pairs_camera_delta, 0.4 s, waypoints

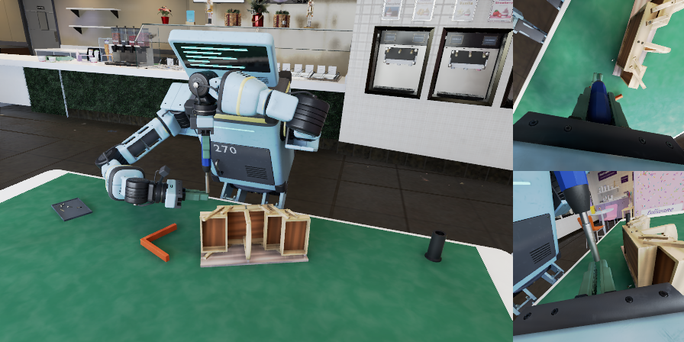R -169 80 1093, 96 10 27, 21 38 -90, 8. L -154 -57 1039, -3 93 37, 13 37 -92, 28. Base. Camera 1386, 3 -93 -38

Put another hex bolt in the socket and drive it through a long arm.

R: position x=-13 y=+0 z=-3 rotation rx=-1.1 ry=-0.3 rz=+0.1 grip=+1 | L: position x=+0 y=-9 z=-4 rotation rx=+0.0 ry=+0.0 rz=+0.1 grip=-28 | base forward=+0 left=+0 turn_left=+0.0
